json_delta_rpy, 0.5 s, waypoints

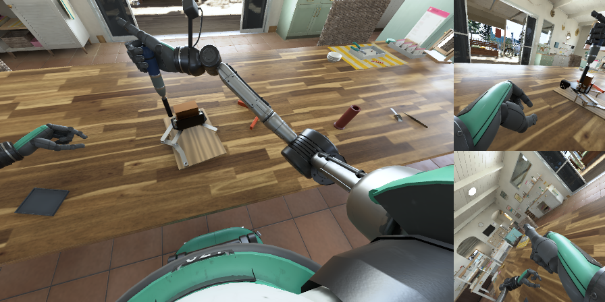R 573 133 315, -28 96 -4, 96 28 -1, 0, tips 65 96 80, 22 39 69, 5 39 73, -11 35 71, -29 49 77. L 556 379 73, 1 -80 -59, -94 19 -27, 7, tips 14 -31 124, 15 -63 125, 7 -44 74, -10 -40 66, -21 -39 59. Base. Head -14 49. Camera 135 -19 507, 52 -16 -84, -24 -97 3

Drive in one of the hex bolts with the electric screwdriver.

{"right": {"position": {"x": -1.4, "y": -7.7, "z": -7.2}, "rotation": {"roll": 0.1, "pitch": -0.8, "yaw": -0.1}, "thumb": {"thumb_x": -0.6, "thumb_y": 0.3, "thumb_z": 0.1}, "index": {"index_x": 0.0, "index_y": 1.0, "index_z": -4.0}, "middle": {"middle_x": 0.0, "middle_y": 1.5, "middle_z": -4.6}, "ring": {"ring_x": -0.1, "ring_y": 1.9, "ring_z": -3.0}, "little": {"little_x": 0.0, "little_y": 0.3, "little_z": -0.6}}, "left": {"position": {"x": -0.3, "y": -0.2, "z": 0.3}, "rotation": {"roll": 0.1, "pitch": 0.0, "yaw": -0.1}, "thumb": {"thumb_x": 0.1, "thumb_y": 0.2, "thumb_z": 0.0}, "index": {"index_x": 0.0, "index_y": 0.1, "index_z": 0.0}, "middle": {"middle_x": 0.0, "middle_y": -0.1, "middle_z": 0.0}, "little": {"little_x": 0.4, "little_y": -0.2, "little_z": -0.7}}, "head": {"pan": 0.1, "tilt": 0.0}}
